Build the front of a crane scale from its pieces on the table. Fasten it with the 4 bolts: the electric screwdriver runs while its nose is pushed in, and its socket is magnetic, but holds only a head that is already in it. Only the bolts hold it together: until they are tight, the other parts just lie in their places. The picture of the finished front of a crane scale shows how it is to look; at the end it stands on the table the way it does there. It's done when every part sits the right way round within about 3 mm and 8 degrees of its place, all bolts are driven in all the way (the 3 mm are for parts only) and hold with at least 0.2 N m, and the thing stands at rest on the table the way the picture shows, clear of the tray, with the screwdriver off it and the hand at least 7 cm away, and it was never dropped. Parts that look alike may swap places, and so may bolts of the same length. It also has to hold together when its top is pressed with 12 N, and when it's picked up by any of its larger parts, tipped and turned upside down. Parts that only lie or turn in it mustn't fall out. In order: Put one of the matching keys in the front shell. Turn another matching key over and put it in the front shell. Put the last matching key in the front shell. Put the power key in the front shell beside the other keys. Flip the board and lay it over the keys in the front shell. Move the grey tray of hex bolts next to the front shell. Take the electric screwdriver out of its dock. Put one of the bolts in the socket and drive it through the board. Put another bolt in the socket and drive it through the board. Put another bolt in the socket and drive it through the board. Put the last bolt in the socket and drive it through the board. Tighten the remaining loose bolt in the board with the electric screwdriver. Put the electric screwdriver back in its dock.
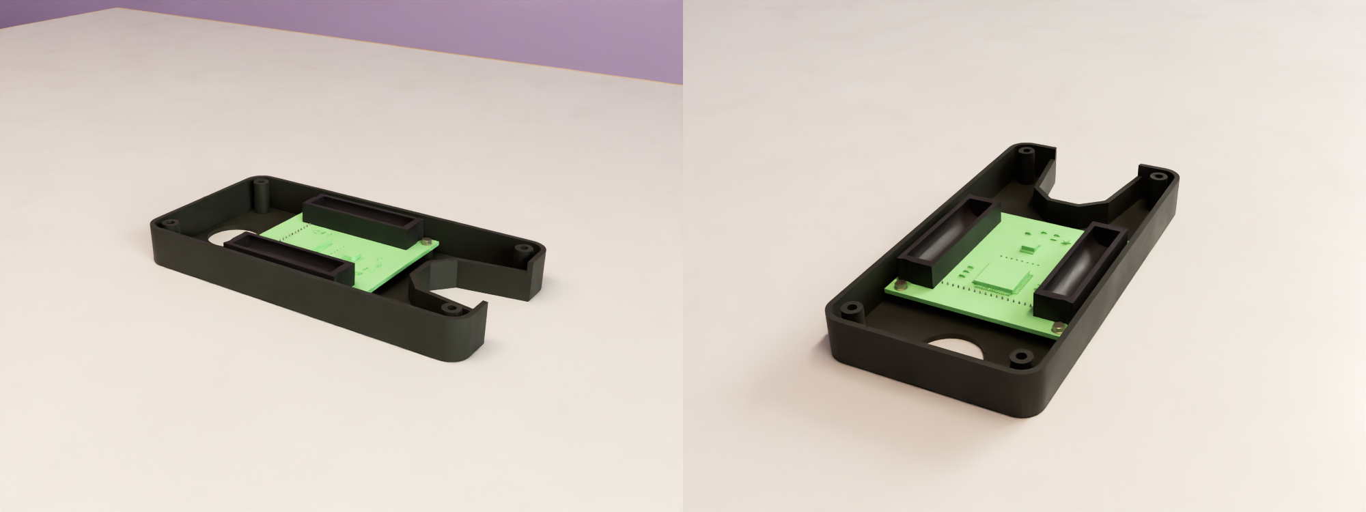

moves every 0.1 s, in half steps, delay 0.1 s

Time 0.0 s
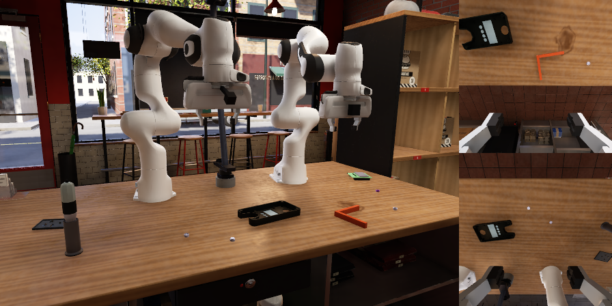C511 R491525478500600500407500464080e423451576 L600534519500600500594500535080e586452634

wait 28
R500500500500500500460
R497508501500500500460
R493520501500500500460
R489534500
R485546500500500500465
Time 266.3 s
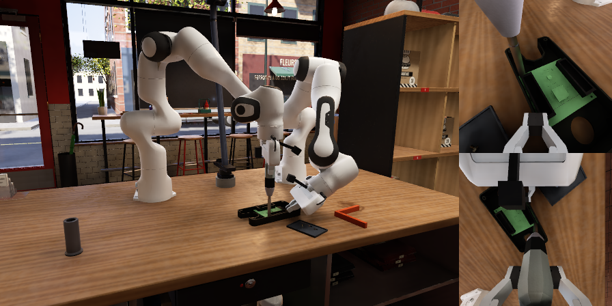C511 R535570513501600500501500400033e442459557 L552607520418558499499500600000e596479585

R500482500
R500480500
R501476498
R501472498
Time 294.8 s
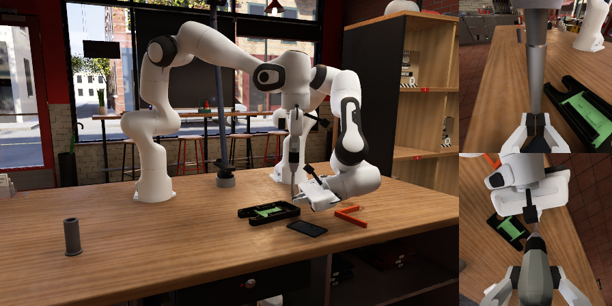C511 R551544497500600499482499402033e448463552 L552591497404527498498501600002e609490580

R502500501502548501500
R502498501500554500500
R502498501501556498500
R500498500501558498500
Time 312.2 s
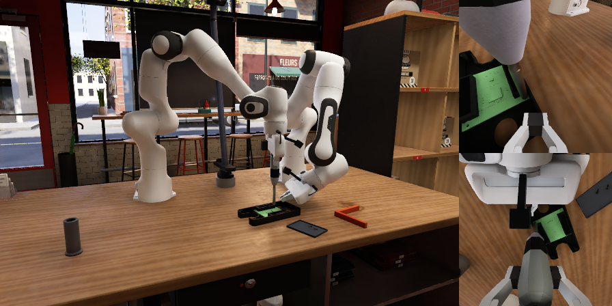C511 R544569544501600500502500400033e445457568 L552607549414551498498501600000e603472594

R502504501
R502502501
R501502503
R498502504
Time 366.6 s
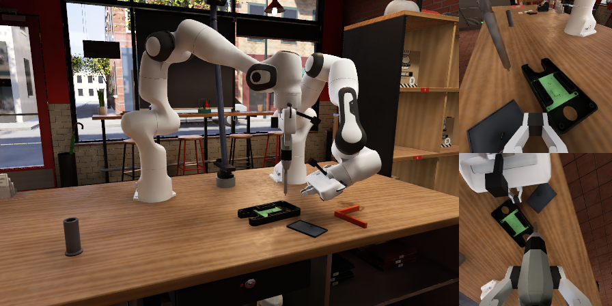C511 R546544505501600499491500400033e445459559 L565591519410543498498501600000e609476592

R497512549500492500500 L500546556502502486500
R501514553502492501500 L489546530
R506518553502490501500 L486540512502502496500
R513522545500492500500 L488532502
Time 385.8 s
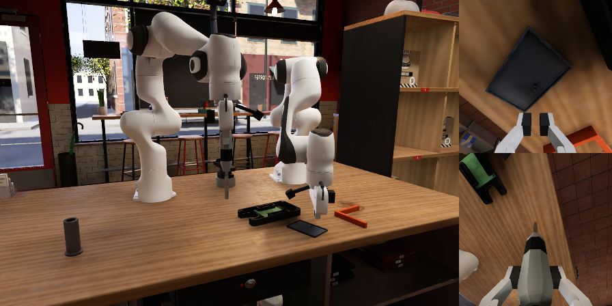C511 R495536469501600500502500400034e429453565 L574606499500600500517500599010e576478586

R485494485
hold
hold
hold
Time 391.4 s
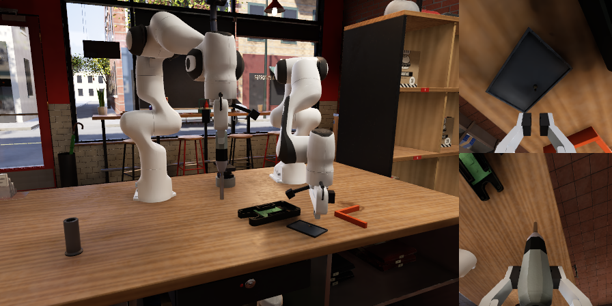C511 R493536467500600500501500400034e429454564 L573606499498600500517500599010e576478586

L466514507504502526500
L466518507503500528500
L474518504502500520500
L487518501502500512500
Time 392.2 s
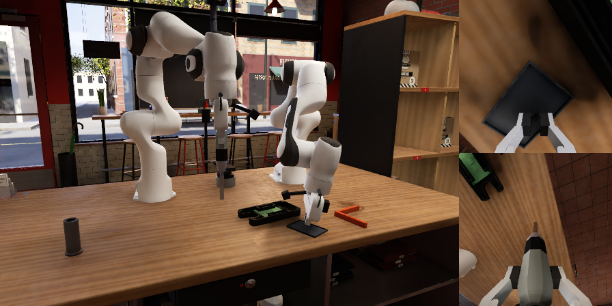C511 R493536467500600500501500400034e429454564 L566612500479598504518500598010e582482582

L500506500
L499506502
L500506500
L500506500
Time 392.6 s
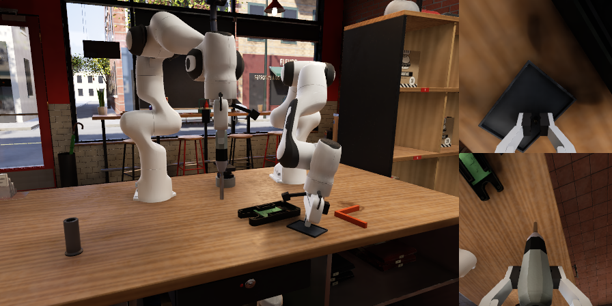C511 R493536467500600500501500400034e429454564 L566613500479598504518500598010e582482582

L500504500
L500502500
hold
hold
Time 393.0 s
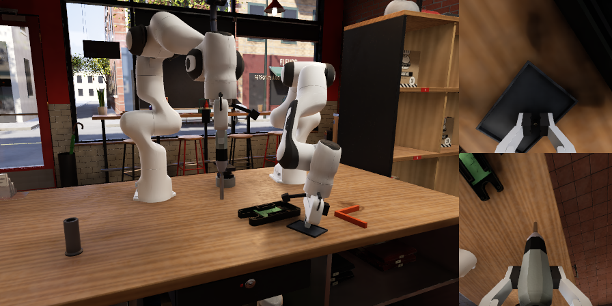C511 R493536467500600500501500400034e429454564 L566614500479598504518500598010e582483581

hold
hold
Le491500501
L500500500500500500497
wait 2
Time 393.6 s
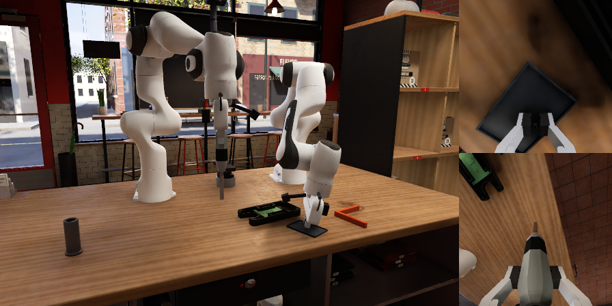C511 R493536467500600500501500400034e429454564 L565614500479598504518500598010e581483581

L500500500500500500497
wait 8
L500498500
L500496500
L501492498
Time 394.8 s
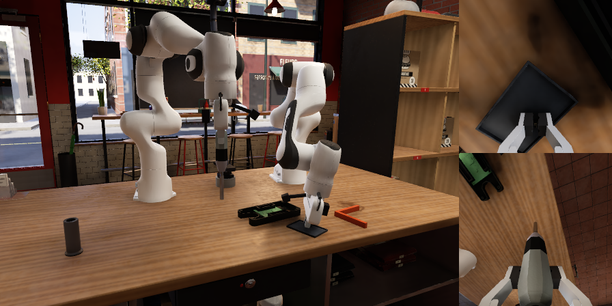C511 R493536467500600500501500400034e429454564 L565614500479598504518500598006e581483581

L501488498
L495488496
L489492491
L487500490
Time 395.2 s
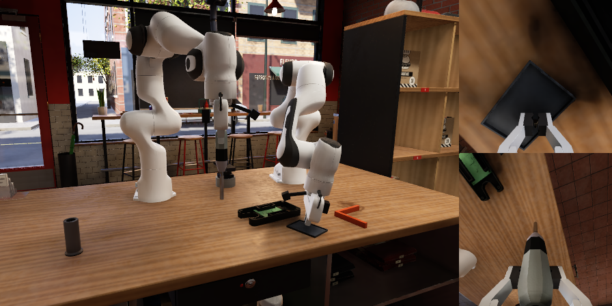C511 R493536467500600500501500400034e429454564 L565612499479598503518501598006e581482582

L492506492
L495510496
L499508497
L500508500
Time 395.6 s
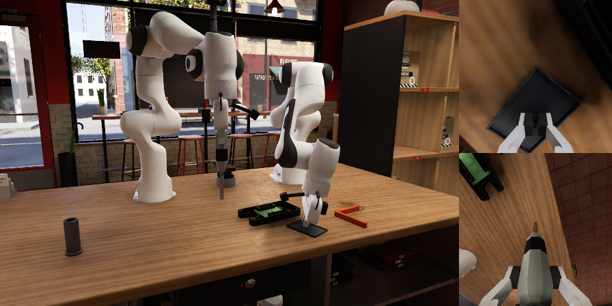C511 R493536467500600500501500400034e429454564 L563613498479598504518500598006e580483581

L500506500
hold
hold
hold
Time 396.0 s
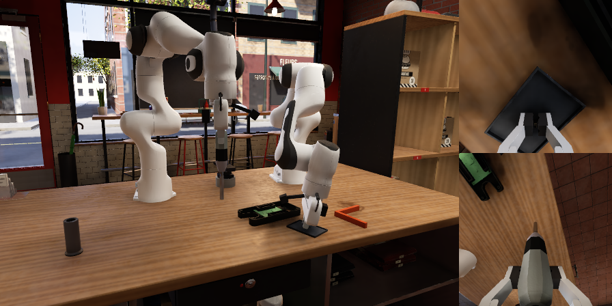C511 R493536467500600500501500400034e429454564 L563614498479598504518500598006e580484580

hold
hold
hold
L500500500500500500506
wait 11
L500490500
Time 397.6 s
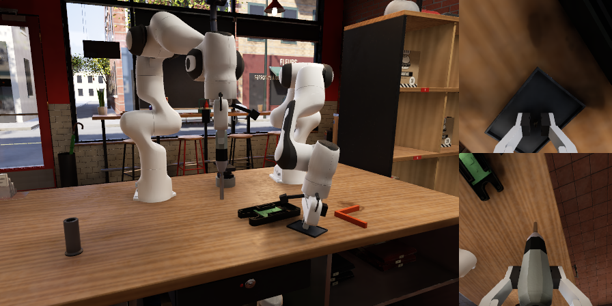C511 R493536467500600500501500400034e429454564 L563614498479598504518500598012e580484580

L502478501
L512466498499500493500
L523464497497500486503
L534472493496500479500
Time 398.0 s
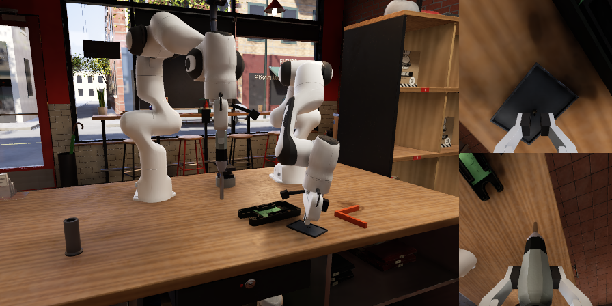C511 R493536467500600500501500400034e429454564 L565609498482598503518500598012e580482582

L543486490497500477500
L536498492496500479495
L529500493497500481500
L518500499499502487500
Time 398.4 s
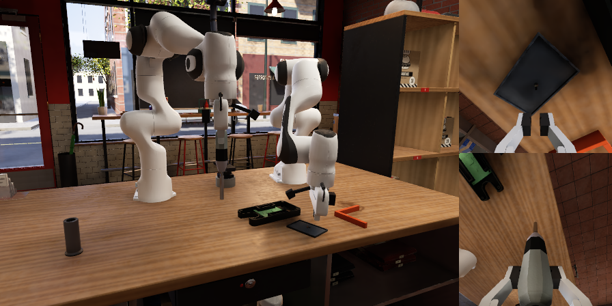C511 R493536467500600500501500400034e429454564 L573606496497600500518500598010e576480585

L513500499498500490500
L507500499498500495500
hold
hold
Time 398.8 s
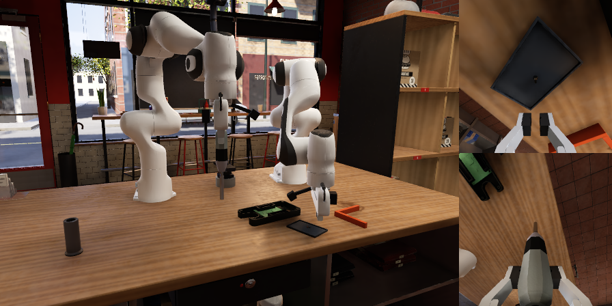C511 R493536467500600500501500400034e429454564 L575606495502600499518500598010e574480585

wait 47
L497500501
L493504501
L488508502501498498500
L483514504501496498500
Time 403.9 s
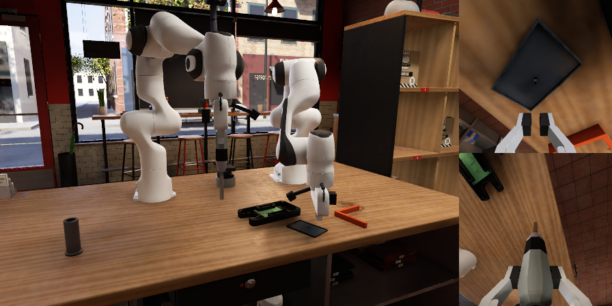C511 R493536467500600500501500400034e429454564 L574607496502600499518500598010e574480585

L479516504
L479520504500498500500
L481520503500496500500
L490520502
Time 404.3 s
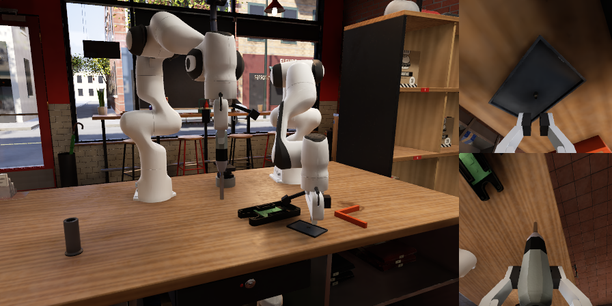C511 R493536467500600500501500400034e429454564 L570610496503600500516500599010e572482584

L495516502
L499512502
L500508500
L501508498
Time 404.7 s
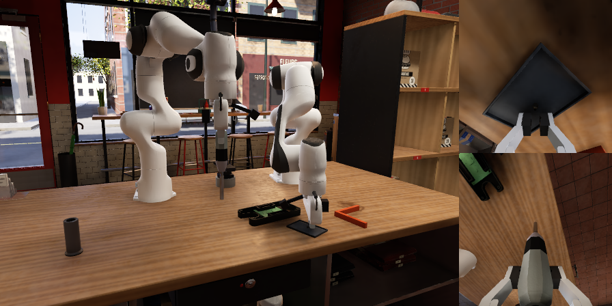C511 R493536467500600500501500400034e429454564 L569614497503600500515500599010e571484582

L500506500
L500506500
hold
L500502500
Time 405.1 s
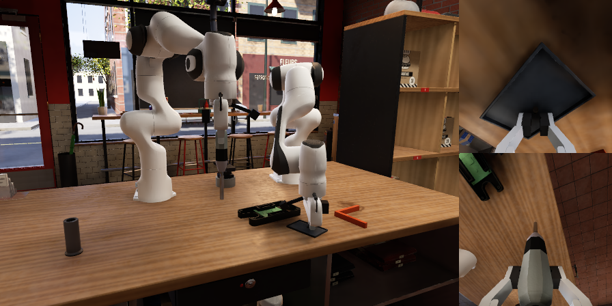C511 R493536467500600500501500400034e429454564 L569615497503600500515500599010e570485582

hold
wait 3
L500500500500500500496
hold
L500500500500500500497
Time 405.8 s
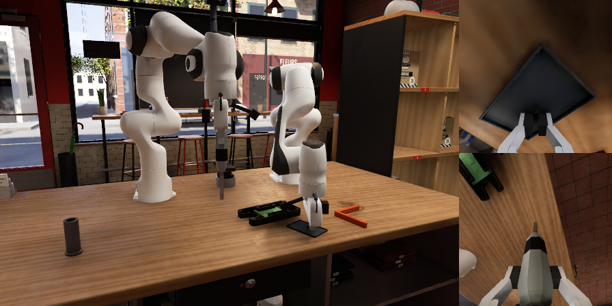C511 R493536467500600500501500400034e429454564 L569615497503600500515500599003e570485582

hold
hold
L500500500500500500497
hold
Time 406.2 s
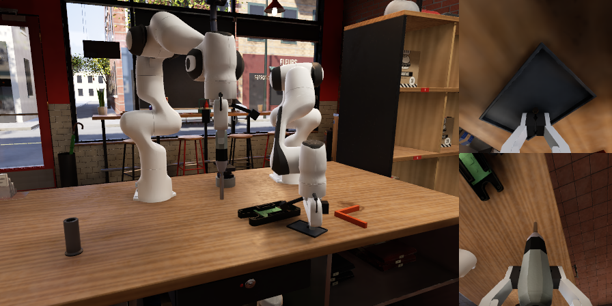C511 R493536467500600500501500400034e429454564 L569615497503600500515500599002e570485582

hold
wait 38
L500498500
R511498505500506500500 L500488500
R523496512500512500500 L500476500
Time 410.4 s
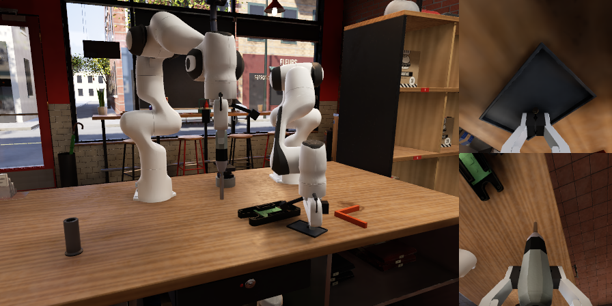C511 R493536467500600500501500400034e429454564 L569615497503600500515500599002e570485582

R537496520500522500500 L498460499499500502500
R547498522500530500500 L496450500501500507500
R566498533500540500500 L487442499502496527500
R583496544500550500500 L476444501501494553500
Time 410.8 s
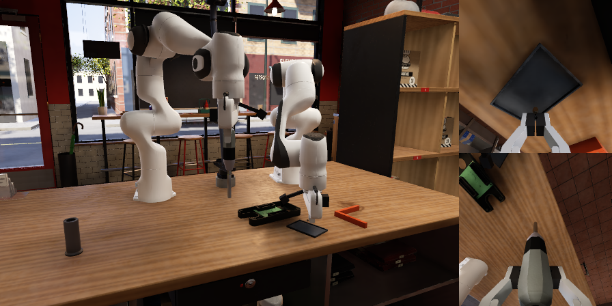C511 R500536470500600500486500401034e430454564 L569607497501600499515500599002e572480585

R592492550498556499500 L470456500502492571500e579482508
R592496550500556500500 L463468499504492578500
R592496548500556500500 L461476499505490580500
R594494549500556500500 L464478498505490580500
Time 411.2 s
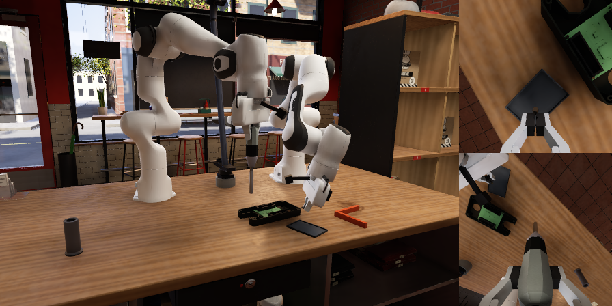C511 R518535480500600499448499415034e435455562 L562598497459591500509504600002e586476587

R592494548500556500500 L466478498506494579500
R591500547501556498500 L470478500505494574500
R578506542501546498500 L477480499506496563500
R559510534501532498500 L483484499505496550500
